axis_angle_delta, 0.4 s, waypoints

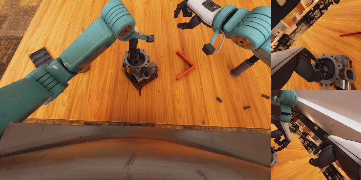R 529 -129 283, 47 33 -82, 67 47 57, 9, tips 15 30 124, 15 63 125, 6 44 74. L 492 24 158, -13 -5 -99, -99 9 13, 31, tips 14 -15 124, 14 -79 125, 6 -45 63. Base. Head 3 66. Camera 122 3 593, 40 2 -92, 4 -100 0

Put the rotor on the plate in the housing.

right position: 0.0 0.0 0.0; gripper: 0.9; thumb: 0.0 0.0 0.0; index: 0.0 0.0 0.0; middle: 0.0 0.0 -0.1
left position: 0.4 -0.6 -1.2; rotation: -0.01 0.01 1.00 3.6; gripper: 1.6; thumb: 0.2 -2.8 -0.7; index: 0.4 2.8 -0.6; middle: 0.0 0.0 0.0
